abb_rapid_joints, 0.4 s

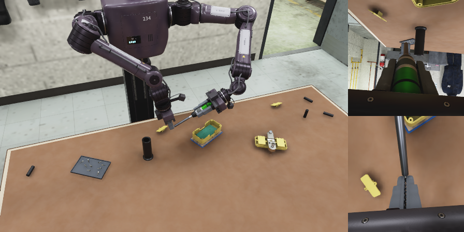R joints 106 7 -128 96 -38 12 -89, 446 51 864, 0 24 -97, 100 0 0, 1. L joints 87 70 -117 100 -22 47 43, 447 179 917, -1 -89 -46, 100 -1 -1, 30. Torso joints 734. Base. Camera 1356 -212 1736, -73 22 -65, 30 95 -1
T_ROB_R: MoveAbsJ [105.6,6.7,-127.9,95.7,-38.5,12.1,-89.1], vmax, fine, tool0;
T_ROB_R: g_MoveTo 1.3;
T_ROB_L: MoveAbsJ [86.8,70.3,-117.4,99.8,-22.3,46.9,43.2], vmax, fine, tool0;
T_ROB_L: g_MoveTo 29.8;
Set_torso [734.1];
Set_base [0.0,0.0,0.0];

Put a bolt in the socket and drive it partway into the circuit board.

T_ROB_R: MoveAbsJ [105.6,6.8,-127.6,95.8,-38.1,12.1,-89.2], vmax, fine, tool0;
T_ROB_R: g_MoveTo 0.0;
T_ROB_L: MoveAbsJ [86.6,70.2,-117.4,100.1,-22.0,46.3,43.4], vmax, fine, tool0;
T_ROB_L: g_MoveTo 0.0;
